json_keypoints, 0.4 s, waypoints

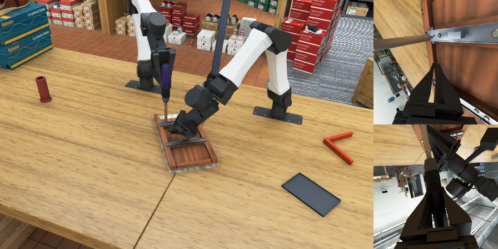R 331 -89 195, 72 55 -43, -61 79 0, 27. L 376 -47 42, 30 -65 -69, -12 70 -71, 8. Camera 1211 289 725, -77 -26 -59, -34 94 3
{"right": {"points": [245.4, -154.7, 246.1, 345.8, -107.3, 194.9, 317.0, -70.0, 194.8]}, "left": {"points": [339.8, 31.7, 125.5, 374.2, -36.7, 32.1, 377.7, -56.5, 52.1]}}

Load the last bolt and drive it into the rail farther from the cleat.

{"right": {"points": [244.9, -157.3, 242.5, 341.6, -105.7, 190.2, 319.1, -76.6, 190.3]}, "left": {"points": [339.7, 31.8, 125.6, 374.0, -36.9, 32.3, 377.5, -56.6, 52.4]}}
